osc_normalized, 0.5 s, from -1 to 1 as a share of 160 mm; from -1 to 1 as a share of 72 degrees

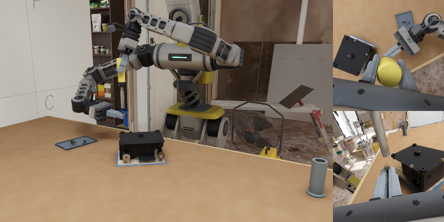R 381 -128 126, -16 97 -16, 99 17 0, 4. L 390 -121 316, 26 -22 -94, -65 -76 0, 34. Base. Camera 1280 602 418, -84 -48 -23, -50 87 0

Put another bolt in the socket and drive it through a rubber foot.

[0.000, 0.000, 0.000, 0.000, 0.000, 0.000, 0.99, -0.029, -0.017, -0.037, 0.000, 0.000, 0.000, 0.56, 0.000, 0.000, 0.000]
